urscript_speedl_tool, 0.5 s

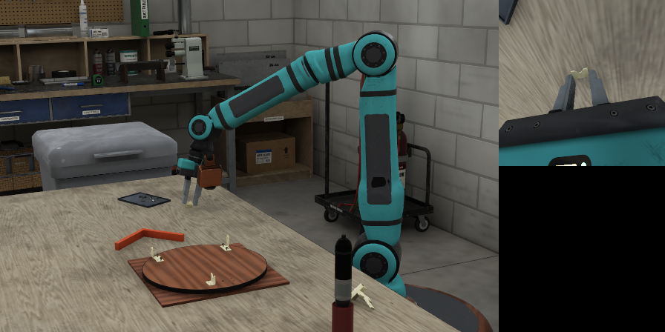R -190 608 2142, -22 96 -16, 90 27 33, 23. Camera 644, 0 23 97, 100 2 0

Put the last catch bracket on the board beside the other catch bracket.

speedl(in_tool([-0.002, -0.001, 0.002, -0.17, 0.57, -0.42]), a=5)
rq_move(255)
